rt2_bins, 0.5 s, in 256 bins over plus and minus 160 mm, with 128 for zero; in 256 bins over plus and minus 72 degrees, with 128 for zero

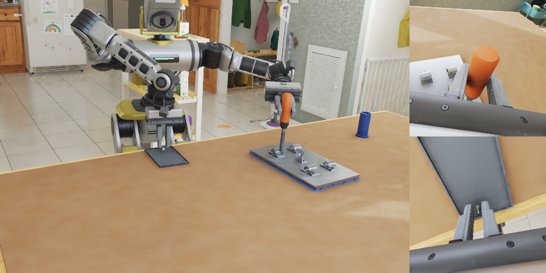R 445 -90 788, 0 0 -100, -4 -100 0, 15. L 622 244 929, 87 -31 -39, -34 -94 0, 30. Base. Camera 1709 -435 1285, -88 34 -34, 34 94 4

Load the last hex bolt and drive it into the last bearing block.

0 128 128 128 128 128 128 221 128 128 125 128 128 128 209 128 128 128
